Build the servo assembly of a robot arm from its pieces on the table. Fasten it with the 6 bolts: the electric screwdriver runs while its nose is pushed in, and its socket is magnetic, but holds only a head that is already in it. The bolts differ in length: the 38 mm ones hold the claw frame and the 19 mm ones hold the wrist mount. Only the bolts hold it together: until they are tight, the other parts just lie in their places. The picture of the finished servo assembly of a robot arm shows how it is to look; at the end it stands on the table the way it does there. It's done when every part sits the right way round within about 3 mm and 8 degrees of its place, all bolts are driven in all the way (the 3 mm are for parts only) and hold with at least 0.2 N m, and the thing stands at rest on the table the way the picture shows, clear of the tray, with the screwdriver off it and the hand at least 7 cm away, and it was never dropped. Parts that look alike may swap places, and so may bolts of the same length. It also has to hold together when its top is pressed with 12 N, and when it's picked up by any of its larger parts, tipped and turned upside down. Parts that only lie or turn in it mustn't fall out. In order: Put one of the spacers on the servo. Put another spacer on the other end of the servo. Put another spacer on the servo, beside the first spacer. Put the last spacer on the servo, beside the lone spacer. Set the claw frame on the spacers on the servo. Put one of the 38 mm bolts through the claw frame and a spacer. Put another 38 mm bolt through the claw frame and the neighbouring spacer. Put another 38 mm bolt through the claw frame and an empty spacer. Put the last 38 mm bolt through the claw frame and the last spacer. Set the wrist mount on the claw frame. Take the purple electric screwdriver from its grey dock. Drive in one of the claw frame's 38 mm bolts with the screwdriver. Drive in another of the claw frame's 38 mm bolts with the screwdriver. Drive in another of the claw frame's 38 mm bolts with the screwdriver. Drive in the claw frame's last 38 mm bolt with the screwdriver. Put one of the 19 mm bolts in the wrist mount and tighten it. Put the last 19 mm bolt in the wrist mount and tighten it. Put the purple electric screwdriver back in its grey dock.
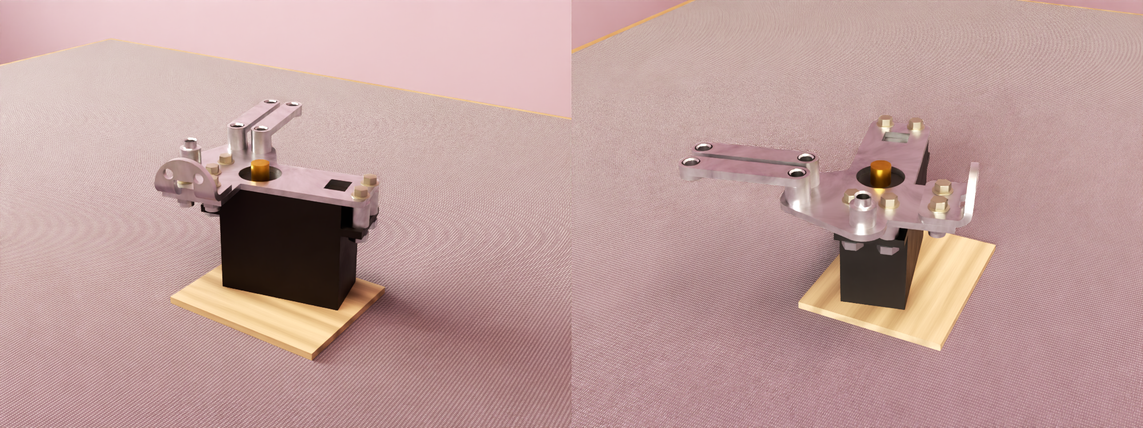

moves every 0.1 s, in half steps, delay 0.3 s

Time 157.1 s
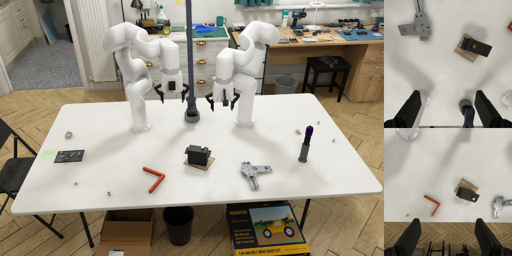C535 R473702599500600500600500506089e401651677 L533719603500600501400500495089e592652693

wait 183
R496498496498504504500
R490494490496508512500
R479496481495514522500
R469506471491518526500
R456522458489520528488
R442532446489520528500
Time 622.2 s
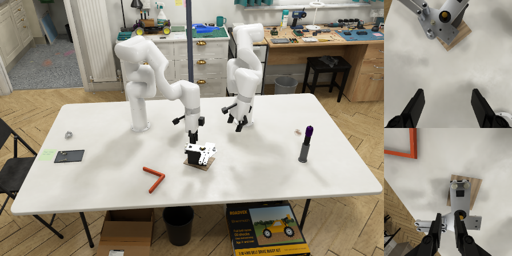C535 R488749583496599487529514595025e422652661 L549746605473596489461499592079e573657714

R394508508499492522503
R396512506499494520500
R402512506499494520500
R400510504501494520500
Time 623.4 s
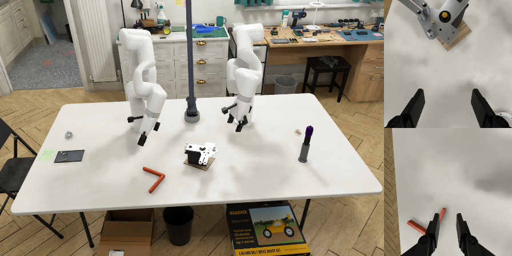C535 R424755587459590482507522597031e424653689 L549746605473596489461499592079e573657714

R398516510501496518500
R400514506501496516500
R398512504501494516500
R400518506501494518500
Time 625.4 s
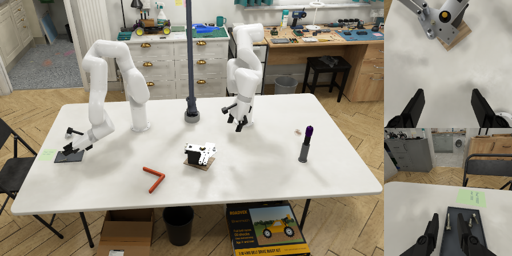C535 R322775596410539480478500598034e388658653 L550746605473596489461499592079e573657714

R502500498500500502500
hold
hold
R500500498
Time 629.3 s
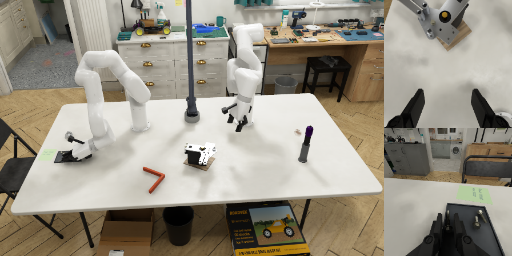C535 R320785595408536483481499598020e378666645 L549746605473596489461499592079e573657714

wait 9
R500500500500500500480
hold
hold
hold
hold
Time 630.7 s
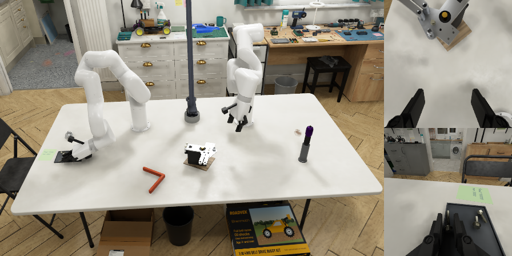C535 R321785595408536483481499598017e378666645 L549746605473596489461499592079e573657714

hold
hold
hold
hold
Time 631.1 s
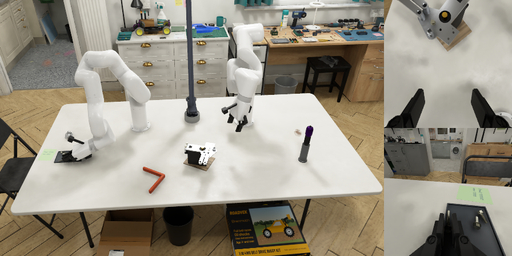C535 R320785595408536483481499598013e379666645 L549746605473596489461499592079e573657714

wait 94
R500488500
R500468500
R504446498506496500500
R512440502518492497500
R518444501528488497500
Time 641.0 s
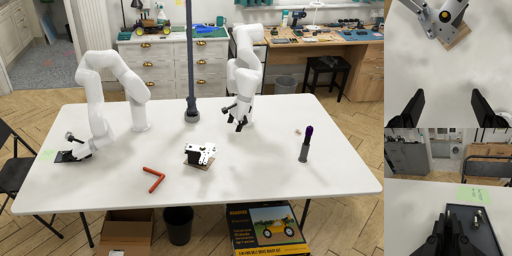C535 R321782595408536483481499598013e381664647 L549746605473596489461499592079e573657714

R520454495532484497500
R524466495534482497500
R528468493534482499500
R534470495534482499500
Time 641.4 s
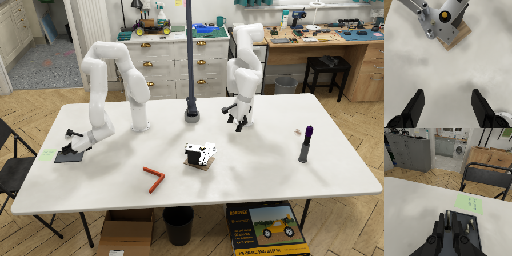C535 R324771595410540482473482595013e393656655 L549746605473596489461499592079e573657714

R540470495534482497500
R544470494534482497500
R548472494534480497500
R550474496532480497500
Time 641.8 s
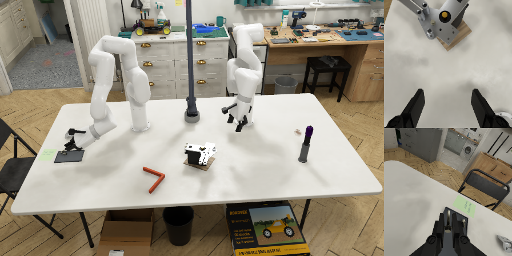C535 R331764594413546481461460583013e404652661 L549746605473596489461499592079e573657714

R554472496532478499500
R558476496532478499500
R556476494532478497500
R562478494532478497500e557506538
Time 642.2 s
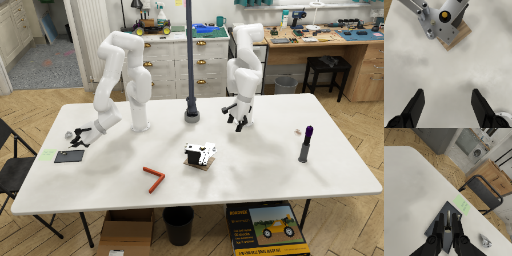C535 R342758593417552480449442563013e416651669 L549746605473596489461499592079e573657714

R564478494530478499500
R568480496530476499500
R570478493530474499500
R570482495530476497500
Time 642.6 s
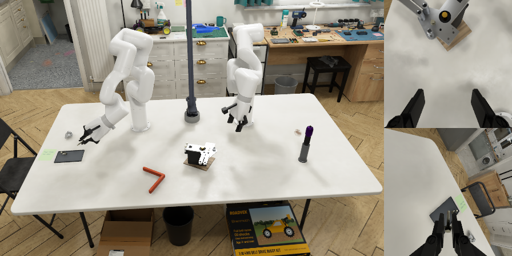C535 R355753591421558480440431539013e428652677 L549746605473596489461499592079e573657714

R574482495530476497500
R578482493530474499500
R580484495530474499500
R582484495528474499500
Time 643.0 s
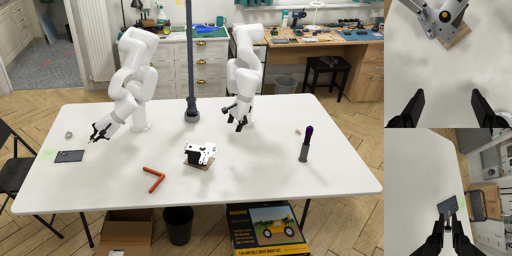C535 R371749590425563479434426511013e433655689 L549746605473596489461499592079e573657714

R582484495528474499500
R582486497528474499500
R584486495528472499500
R586486495528472499500
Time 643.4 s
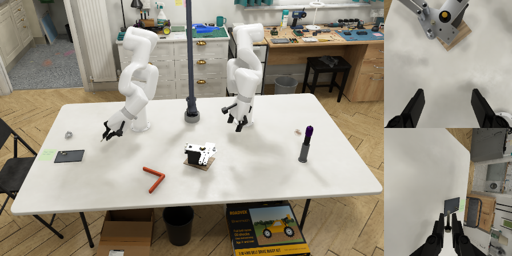C535 R388746589430568478434427482013e430656697 L549746605473596489461499592079e573657714

R590486493528472499500
R590488493526472499500
R592490495524470499500
R590492497524472499500
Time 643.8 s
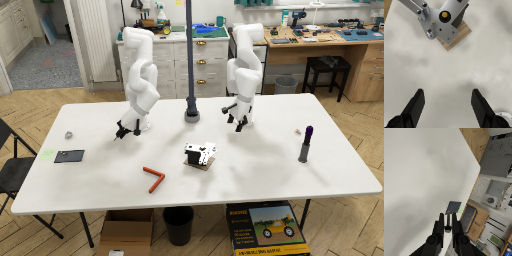C535 R407743587435573477441433455013e425655697 L549746605473596489461499592079e573657714

R590492497524470499500
R588494497524470499500
R586496495524470499500
R584498495522470501500
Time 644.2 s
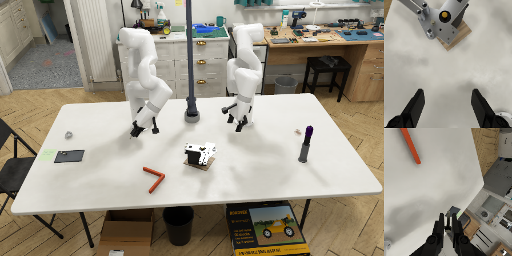C535 R427741587441577476453444432013e422653692 L549746605473596489461499592079e573657714

R584498495522468499500
R584498497520466499500
R582498499520466499500
R582500503520466499500
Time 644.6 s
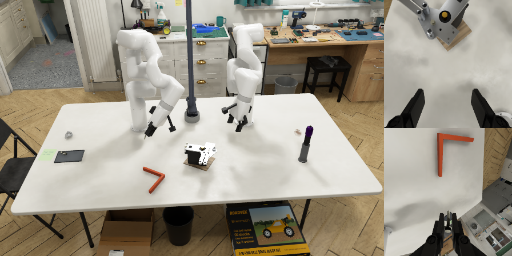C535 R445740586447581477472457414013e421651683 L549746605473596489461499592079e573657714

R580502501518468499500
R578506501518466499500
R576508503518466499500
R574506505516466499500
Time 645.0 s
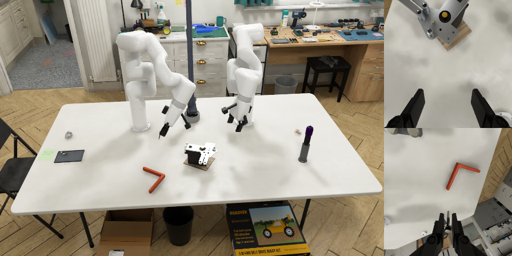C535 R463740586453585476494470405013e422651674 L549746605473596489461499592079e573657714

R574506503516466499500
R576506501516464499500
R568506500514464499500
R566504500514464497500
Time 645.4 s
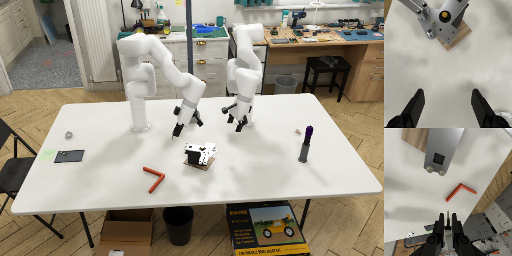C535 R482742587460588476523484404013e424652663 L549746605473596489461499592079e573657714

R562506498514464497500
R558508502512464500500e508514458
R560508508512462500500
R554508506512464500500
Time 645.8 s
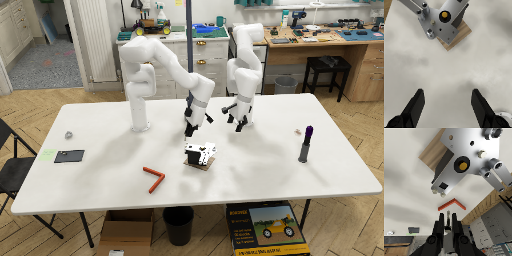C535 R494743587466591476544493411013e426654654 L549746605473596489461499592079e573657714

R548512502512464498500
R546514500510462498500
R546512500508462498500
R542512500508464500500
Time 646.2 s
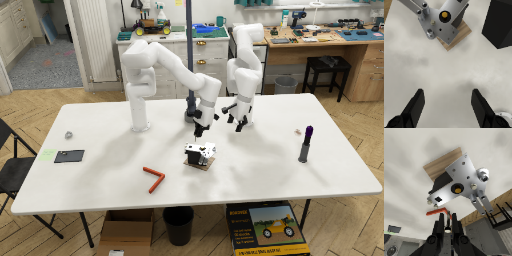C535 R506745588473593476567500426013e428658646 L549746605473596489461499592079e573657714

R534516501510464500500
R532514501508462500500
R528516501508462498500
R522518503506466498500
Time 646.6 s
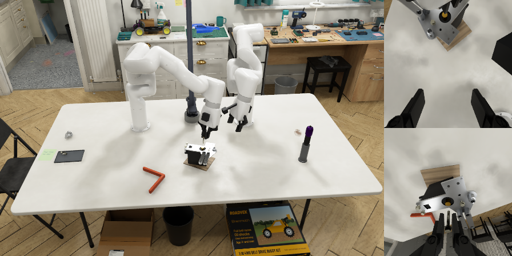C535 R515749588481595477587505450013e430660641 L549746605473596489461499592079e573657714

R512524502504472500500
R508522502502480500500
hold
hold
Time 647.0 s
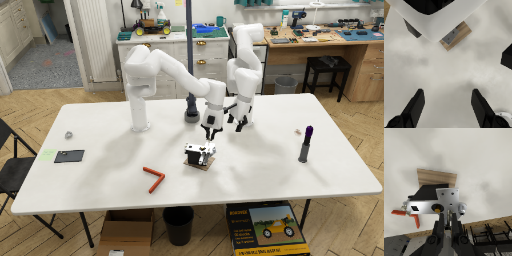C535 R519752589487596477595506470013e431662638 L549746605473596489461499592079e573657714

hold
hold
hold
hold
hold
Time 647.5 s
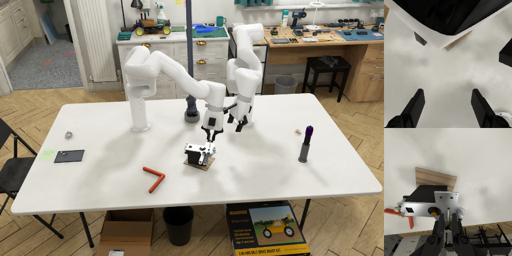C535 R520753589488596477596506474013e431663638 L549746605473596489461499592079e573657714

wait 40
R500502498
R498504498
R498506498
R500506500
hold
R500504500
R498504500
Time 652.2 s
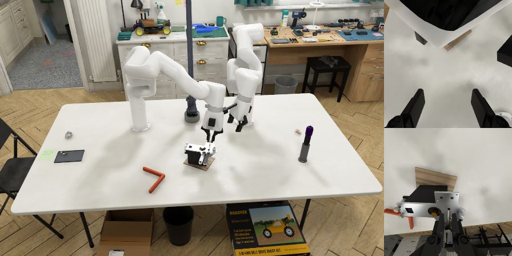C535 R520754589488596476596506474013e431663637 L549746605473596489461499592079e573657714

hold
R500502500
R502500500
R502502500
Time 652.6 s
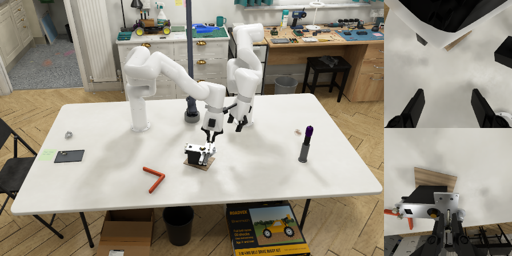C535 R519755589488596477596506474013e431663637 L549746605473596489461499592079e573657714

R500502500
R500504500
hold
R500504500
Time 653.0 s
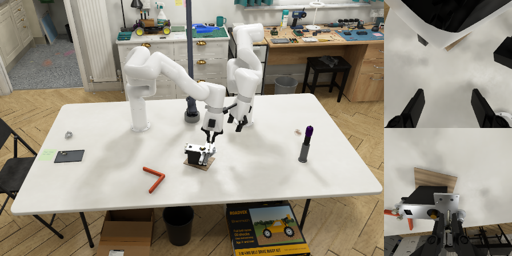C535 R520756589488596477596506474013e431663637 L549746605473596489461499592079e573657714

hold
R500504502
R500504502
R500506500
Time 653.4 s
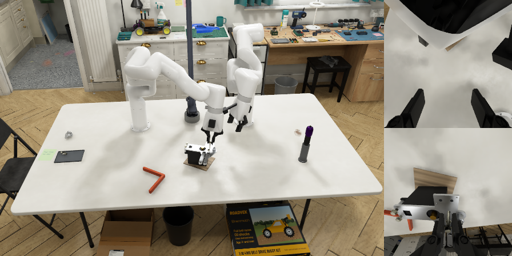C535 R520756589488596477596506474013e431663637 L549746605473596489461499592079e573657714

R498506500
R498508500
R500506500
R502508498
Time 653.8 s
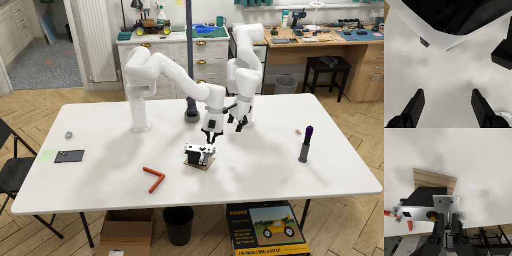C535 R520757589488596477596506474013e431663636 L549746605473596489461499592079e573657714

R502508500
R502508500
R502508500
R500510500
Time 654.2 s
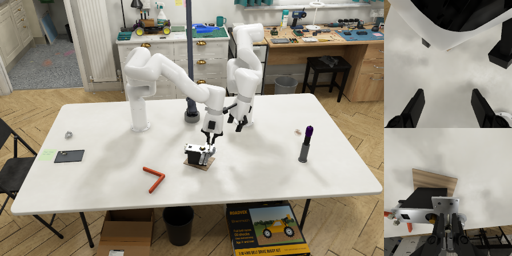C535 R520759589488596477596506474013e431664636 L549746605473596489461499592079e573657714

R500508500
R500506502
R498504500
hold
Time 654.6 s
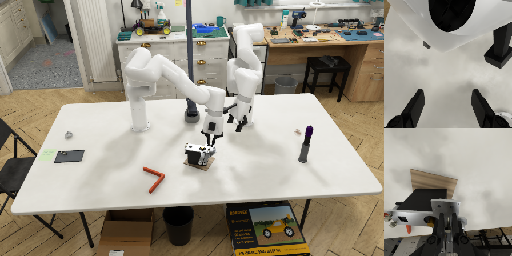C535 R520761589488596477596506474013e432665635 L549746605473596489461499592079e573657714

hold
hold
hold
hold
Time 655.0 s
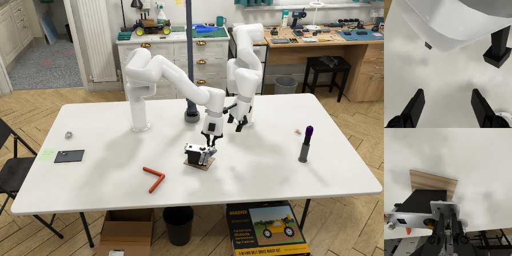C535 R520762589488596477596506474013e432665635 L549746605473596489461499592079e573657714

hold
hold
R500500500500500500514
R500500500500500500506
hold
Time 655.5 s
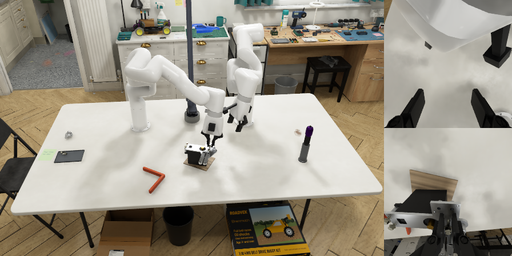C535 R520762589488596477596506474013e432665635 L549746605473596489461499592079e573657714

hold
hold
hold
hold
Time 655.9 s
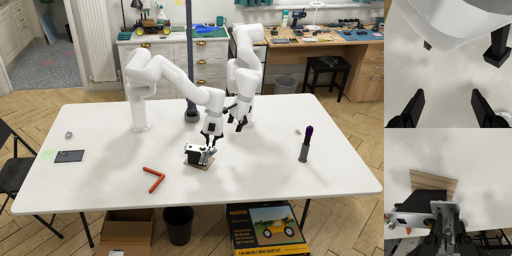C535 R520762589488596477596506474020e432665635 L549746605473596489461499592079e573657714

hold
R500496500
R500488500
R500476500
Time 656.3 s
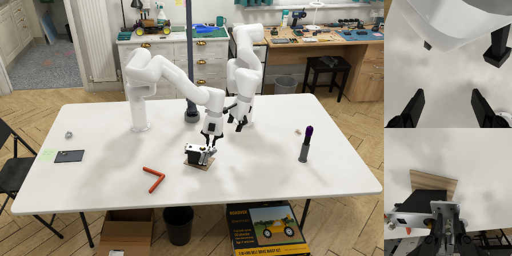C535 R520762589488596477596506474020e432665635 L549746605473596489461499592079e573657714

R500468500
R500464500
R500462500
R500470502
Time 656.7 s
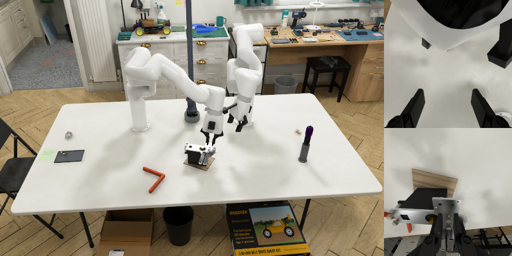C535 R520757589488596476596506474020e431663637 L549746605473596489461499592079e573657714

R500486502
hold
hold
hold
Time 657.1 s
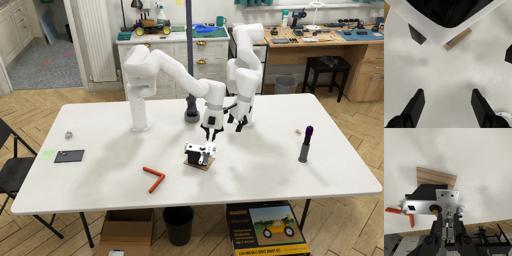C535 R519751589488596476596506474020e430662639 L549746605473596489461499592079e573657714

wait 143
R500498500500502500500
R494492498500510498500
R486488495500520494500
R478488493498530492500
R472492495498534492500
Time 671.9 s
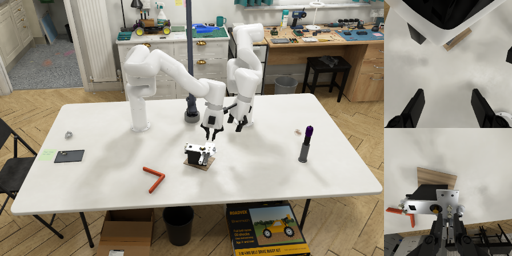C535 R519751589488597477596505471020e430661639 L549746605473596489461499592079e573657714

R470492493498536490500
R464492489498538490505
R458496490500536492500
R456496490500536492500
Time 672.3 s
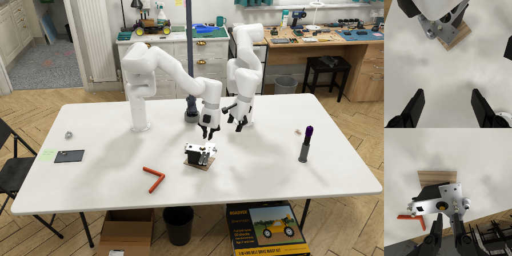C535 R514748588489597478586498449020e427658644 L549746605473596489461499592079e573657714

R449498486498538492500
R445498486498536490504
R441498486500536490500
R437500484500538492500
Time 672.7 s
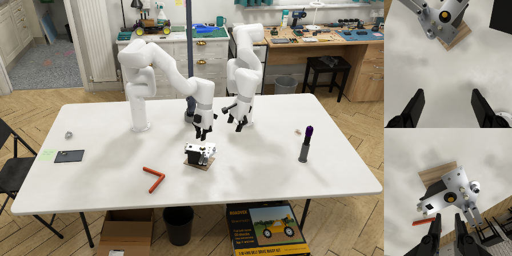C535 R503747585489597480565492425026e424655651 L549746605473596489461499592079e573657714

R433502482498538492503
R429504481498536492507
R427504481500536492500
R423504481500536492503
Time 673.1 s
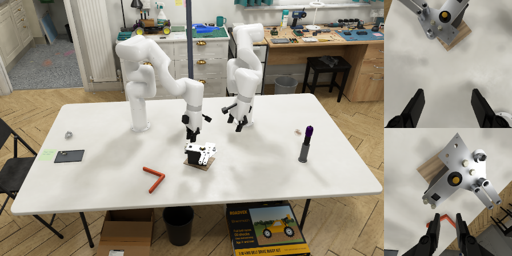C535 R490747582490598481545488411032e422652661 L549746605473596489461499592079e573657714

R419504483498536492500
R417506487498538494503
R416506489500538494500
R414506489500536492503
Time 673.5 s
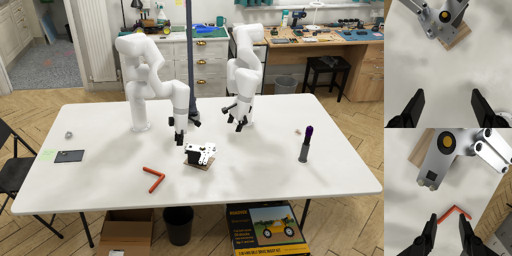C535 R474748577491598483518485403039e422651670 L549746605473596489461499592079e573657714

R414504489498536492500e507502530
R412504493500538494503
R414502497500536494500
R412502501500536494503
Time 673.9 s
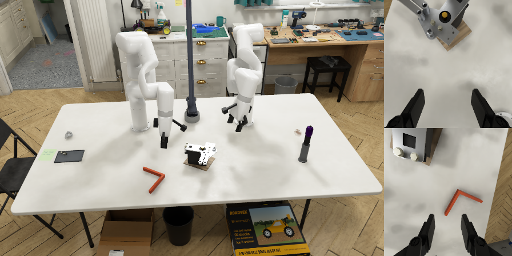C535 R453750575492599485486484402048e422651677 L549746605473596489461499592079e573657714

R410504505498538494500
R408508509500538494503
R402510514500536494500
R405510519500536496503
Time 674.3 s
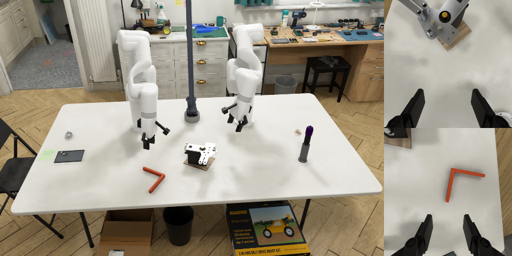C535 R436750575492599486462485409054e423651681 L549746605473596489461499592079e573657714

R407510525500538496500e513504516
R411510527500538496500
R411510529500536496503
R411510533500536494505
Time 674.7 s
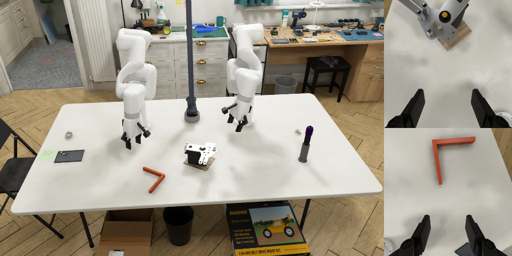C535 R415752579493599489438487423062e425652685 L549746605473596489461499592079e573657714

R409510537500538494500
R407514541500538496500
R412516543500538496500
R413514543500538496500
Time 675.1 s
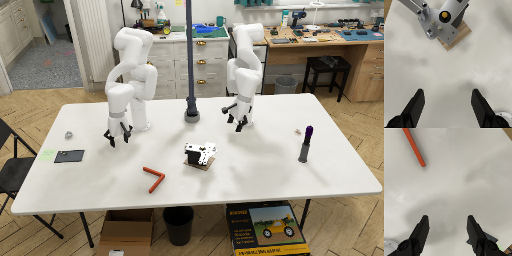C535 R393755587495599490416490446067e426653687 L549746605473596489461499592079e573657714

R417514543500538496500
R414516545502538498500
R418514551502536498500e501498482
R420508557500538496500
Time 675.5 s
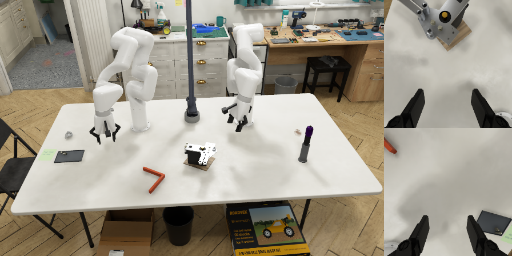C535 R377758595496600491405493469066e426652686 L549746605473596489461499592079e573657714

R424508559500538496500
R424512561502538498500
R428514559502536498500
R428514559502538498500
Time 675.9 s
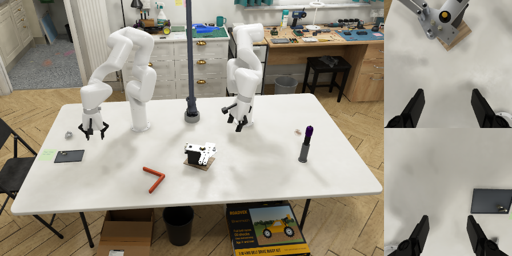C535 R357761609497600493400497500067e425652682 L549746605473596489461499592079e573657714

R428512559502538498500
R430508555502536498500
R432508556502538498500
R440508554500538498500
